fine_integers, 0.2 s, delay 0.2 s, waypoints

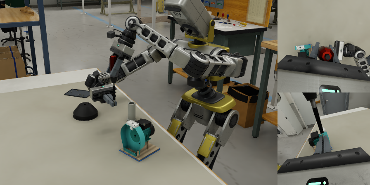R 538 -50 176, 17 97 -16, 99 -17 0, 3. L 549 -42 323, 48 -13 -87, -26 -97 0, 30. Base. Camera 1278 920 724, -62 -68 -38, -74 67 1
53786,-4966,17645,-14626,-12316,-12464,259,54896,-4152,32273,29485,-3933,7848,3011,0,0,0

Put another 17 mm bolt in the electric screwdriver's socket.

53814,-4954,17702,-14624,-12319,-12466,572,54848,-4125,31514,29503,-4004,7817,0,-16,0,0
